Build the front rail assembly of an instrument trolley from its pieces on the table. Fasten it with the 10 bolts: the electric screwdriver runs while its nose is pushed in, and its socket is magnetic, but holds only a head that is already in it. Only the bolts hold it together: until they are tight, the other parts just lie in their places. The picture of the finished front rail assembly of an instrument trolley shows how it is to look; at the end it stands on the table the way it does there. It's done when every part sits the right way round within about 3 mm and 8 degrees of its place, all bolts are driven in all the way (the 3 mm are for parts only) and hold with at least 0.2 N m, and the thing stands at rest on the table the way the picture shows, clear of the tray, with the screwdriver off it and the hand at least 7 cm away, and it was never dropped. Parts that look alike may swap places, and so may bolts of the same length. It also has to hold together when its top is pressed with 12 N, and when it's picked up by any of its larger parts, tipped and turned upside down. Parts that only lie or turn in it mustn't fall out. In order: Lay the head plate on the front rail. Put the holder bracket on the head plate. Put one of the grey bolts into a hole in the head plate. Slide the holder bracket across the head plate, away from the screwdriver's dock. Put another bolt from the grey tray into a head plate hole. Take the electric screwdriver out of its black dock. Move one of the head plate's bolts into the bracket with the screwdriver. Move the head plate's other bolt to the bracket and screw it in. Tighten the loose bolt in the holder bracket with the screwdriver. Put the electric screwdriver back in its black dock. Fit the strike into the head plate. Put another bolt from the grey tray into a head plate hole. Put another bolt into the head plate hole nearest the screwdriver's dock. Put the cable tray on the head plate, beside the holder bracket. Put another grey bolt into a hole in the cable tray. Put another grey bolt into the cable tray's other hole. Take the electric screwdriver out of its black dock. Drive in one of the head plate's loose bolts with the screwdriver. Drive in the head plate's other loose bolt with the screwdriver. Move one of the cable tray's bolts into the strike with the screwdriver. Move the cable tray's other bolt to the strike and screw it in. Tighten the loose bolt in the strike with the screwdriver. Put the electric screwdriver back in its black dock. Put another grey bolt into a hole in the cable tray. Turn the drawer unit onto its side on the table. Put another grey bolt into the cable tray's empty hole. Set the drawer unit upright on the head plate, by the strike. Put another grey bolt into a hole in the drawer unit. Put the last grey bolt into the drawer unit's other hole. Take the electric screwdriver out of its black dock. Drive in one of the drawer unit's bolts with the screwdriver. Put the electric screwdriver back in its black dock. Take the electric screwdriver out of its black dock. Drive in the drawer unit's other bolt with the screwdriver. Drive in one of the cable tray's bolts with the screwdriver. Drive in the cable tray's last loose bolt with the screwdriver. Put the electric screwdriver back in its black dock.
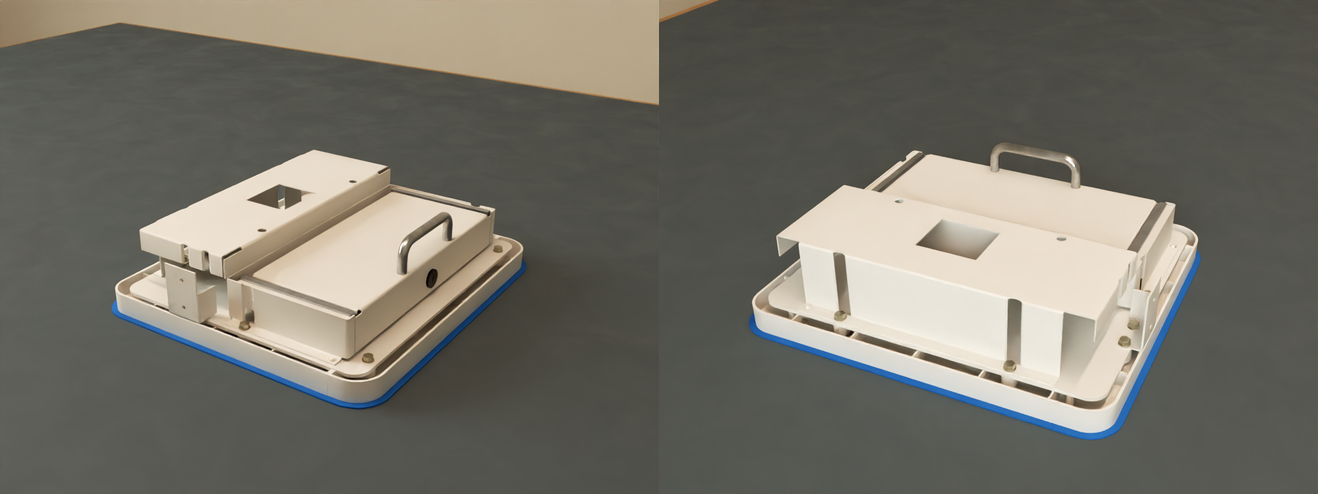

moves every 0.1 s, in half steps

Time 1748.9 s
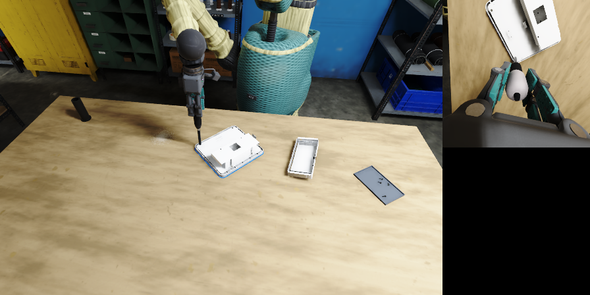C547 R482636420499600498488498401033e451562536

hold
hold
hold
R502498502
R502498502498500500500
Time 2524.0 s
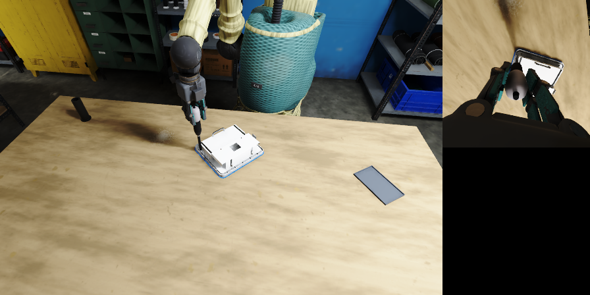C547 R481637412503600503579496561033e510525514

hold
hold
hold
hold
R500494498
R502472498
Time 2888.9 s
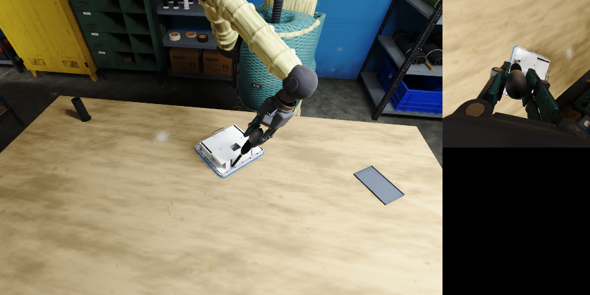C547 R532638386460591508444469577033e493552480

hold
hold
hold
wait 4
R500498500
R494494502498498494500
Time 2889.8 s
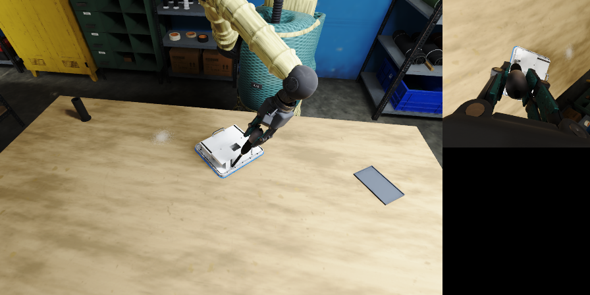C547 R532638386460591508444469577033e493552480

R488492503496498490500
R484490505495500488500e455502514
R482492505497500488500
R482494503497500488500
R482492503497500486500
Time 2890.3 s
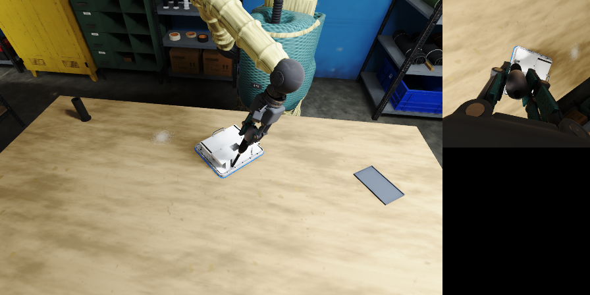C547 R527637387469595505441476577033e483552483

R482492503497500488500
R482492503497500488500
R482492503497500488500
R482494505495500488500
R482494505495500488500
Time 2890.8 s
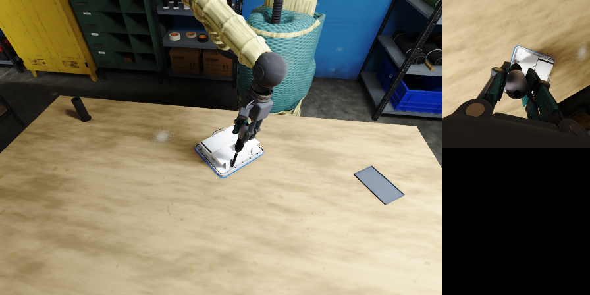C547 R522636389480598503439485578033e473552487

R482494503497500488500
R482494501497500488500
R482496503497500488500e457510514
R482496505495500488500
R484498507494500490500
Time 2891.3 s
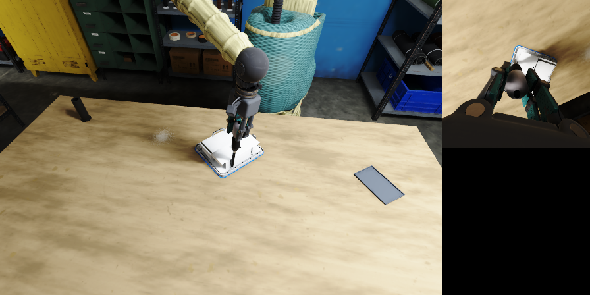C547 R517635390490600500438494578033e462554491

R492496504496500492500
hold
hold
hold
R502498500
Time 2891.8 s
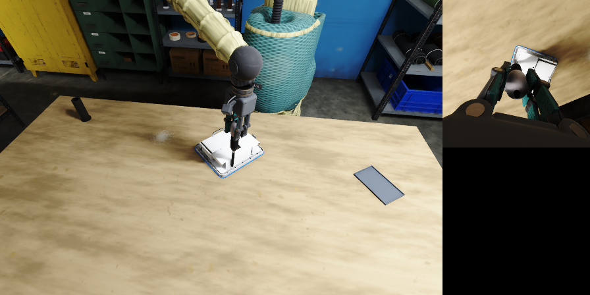C547 R516635390493600500438496578033e460554493

hold
hold
hold
hold
R500498500
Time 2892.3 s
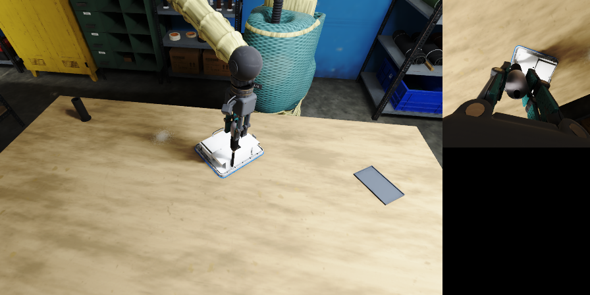C547 R516635390493600500438496578033e460554493

hold
R500500502
hold
hold
R502498500500500500500
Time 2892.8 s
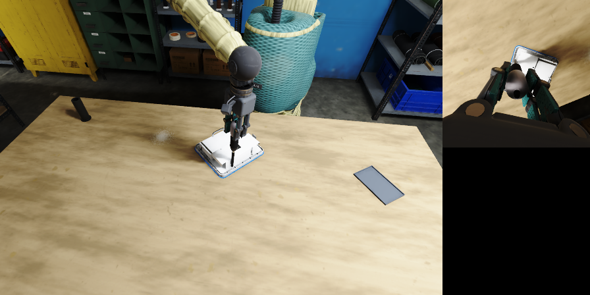C547 R515635390493600499438496578033e459554493

hold
hold
hold
hold
hold
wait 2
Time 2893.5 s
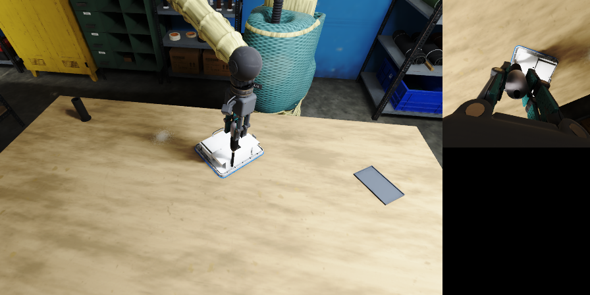C547 R516635390493600499438496578033e460554493

hold
hold
hold
hold
hold
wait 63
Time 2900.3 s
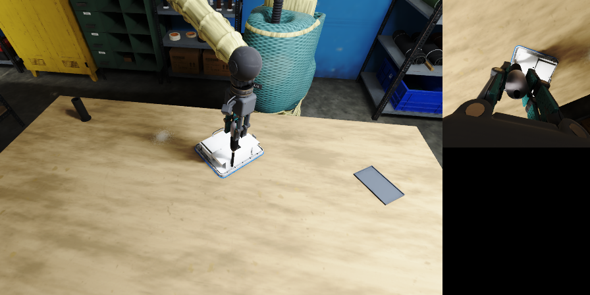C547 R516635390493600499438496578033e460554493

hold
hold
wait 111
R502500500
hold
hold
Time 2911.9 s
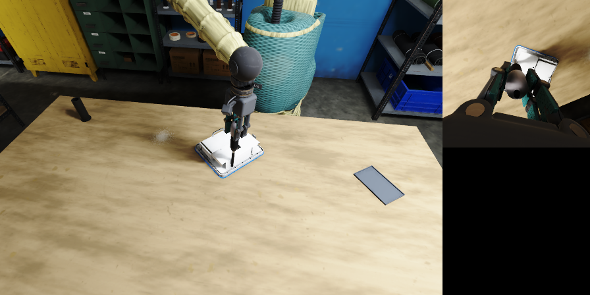C547 R516635390493600499438496578033e460554493

hold
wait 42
R500500500
R500504500
R500508500
R500510500
